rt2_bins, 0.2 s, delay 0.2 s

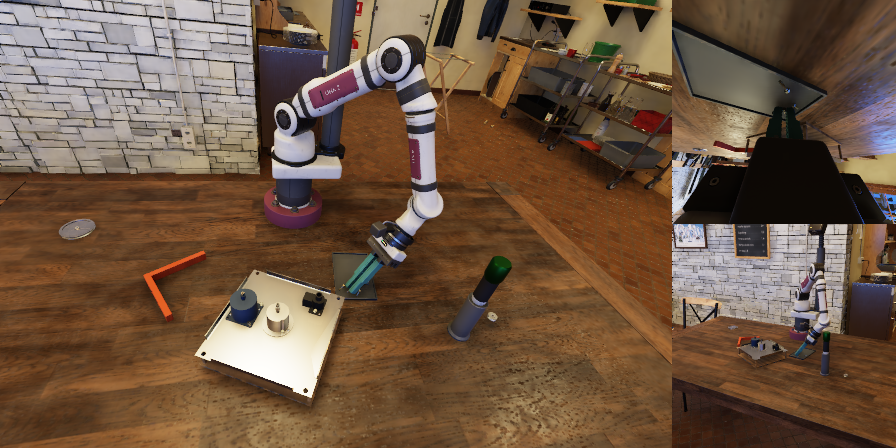R 314 114 778, 17 -56 -81, 95 30 0, 6. Camera 755 -66 1329, -75 20 -62, 17 98 11

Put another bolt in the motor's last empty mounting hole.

0 117 132 131 128 128 134 255
